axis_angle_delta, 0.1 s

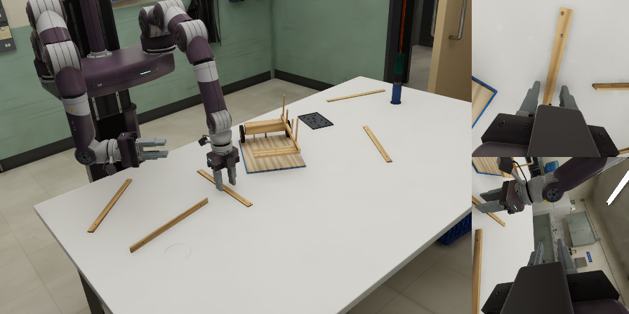R 481 -69 220, 66 75 0, 0 0 100, 28. L 502 123 25, 0 0 -100, -3 -100 0, 42. Base. Camera 1563 -580 794, -72 51 -47, 61 79 -8

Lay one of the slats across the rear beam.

right position: 0.0 0.0 0.0
left position: 0.0 0.0 -0.5; rotation: -0.31 -0.95 0.02 0.1
